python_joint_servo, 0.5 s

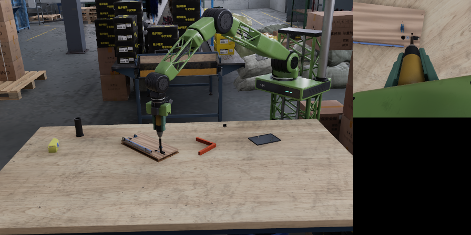R joints -2 59 68 1 52 -24, 1073 34 148, 1 0 -100, -43 90 0, 34. Torso joints 698. Base. Camera 1980 1373 845, -56 -74 -37, -79 61 -3
arm.servo_j([-0.031, 1.035, 1.183, 0.011, 0.908, -0.418])
arm.gripper.move(0.034)
torso.move(0.698)
base.move(0.000, 0.000, 0.000)

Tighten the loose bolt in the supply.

arm.servo_j([-0.032, 1.034, 1.181, 0.010, 0.912, -0.415])
arm.gripper.move(0.024)
